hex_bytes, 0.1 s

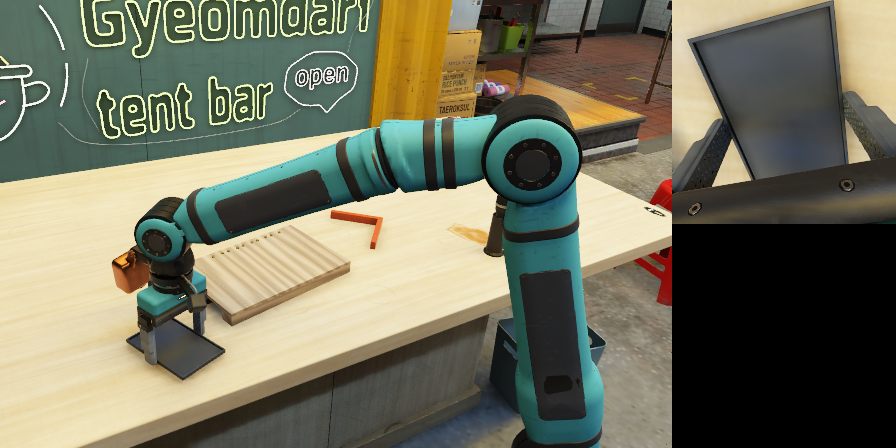R -232 705 851, -1 100 0, -60 0 -80, 96. Base. Camera 725, 3 47 88, 100 -7 0

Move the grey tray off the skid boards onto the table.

80780580980080080045D800800800
